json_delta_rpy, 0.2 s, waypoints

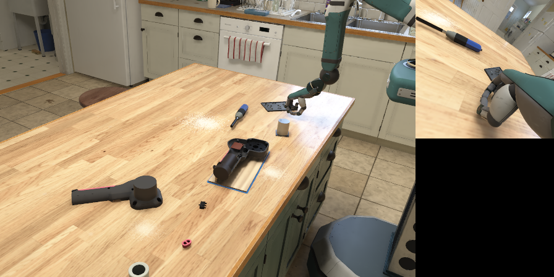R 493 -8 10, 1 14 -99, 97 -25 -2, 0, tips 18 39 106, 19 51 107, 7 44 65. Base. Camera 85 1429 653, 44 -76 -47, -85 -52 4

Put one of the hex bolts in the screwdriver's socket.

{"arm": {"position": {"x": 10.0, "y": 17.9, "z": 20.2}, "rotation": {"roll": -0.1, "pitch": -0.7, "yaw": 2.3}, "thumb": {"thumb_x": 0.2, "thumb_y": 3.5, "thumb_z": -1.1}, "index": {"index_x": 0.5, "index_y": -3.9, "index_z": -2.1}, "middle": {"middle_x": 0.0, "middle_y": 1.0, "middle_z": -0.9}}}
